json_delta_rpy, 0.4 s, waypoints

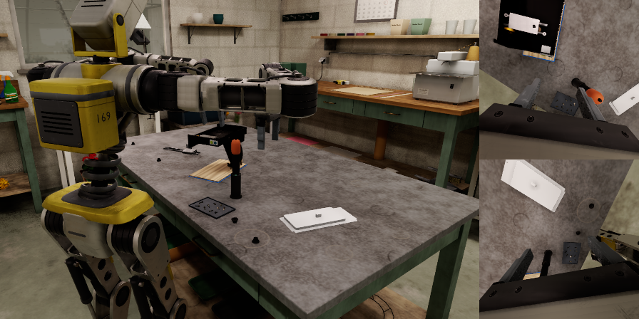R 324 -377 1033, 0 1 -100, -100 8 0, 107. L 474 -107 1040, 25 -3 -97, -14 -99 0, 70. Base. Camera -710 -696 1336, 88 36 -32, 38 -93 0

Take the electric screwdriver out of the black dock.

{"right": {"position": {"x": 8.2, "y": 7.0, "z": -0.1}, "rotation": {"roll": 0.0, "pitch": 0.0, "yaw": 1.3}}, "left": {"position": {"x": 2.9, "y": 10.6, "z": 0.9}, "rotation": {"roll": -0.4, "pitch": -0.2, "yaw": 1.3}, "grip": 0.63}, "base": {"forward": 0.0, "left": 0.0, "turn_left": -11.9}}
